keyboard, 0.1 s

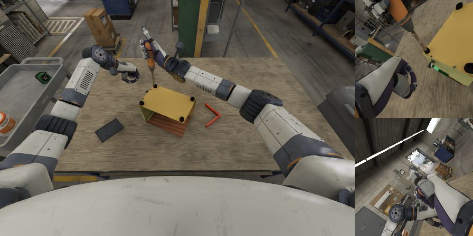R -179 294 529, -98 -16 -12, -10 -14 98, 0, tips 66 95 79, 21 35 71, 5 31 65, -11 28 63, -28 41 73. L -241 498 543, 0 100 0, -76 0 -65, 0, tips 18 -42 106, 19 -52 107, 7 -44 67, -10 -41 59, -22 -41 54. Base. Head 0 58. Camera 719, 0 85 53, 100 0 0

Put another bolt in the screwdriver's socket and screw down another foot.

R> a2 r8 s11 k1 j3 L> a11 f15 s10 e4 thumb -1 9 4 index -2 -9 3 middle -1 -2 0 ring 0 1 1 little -1 -1 0
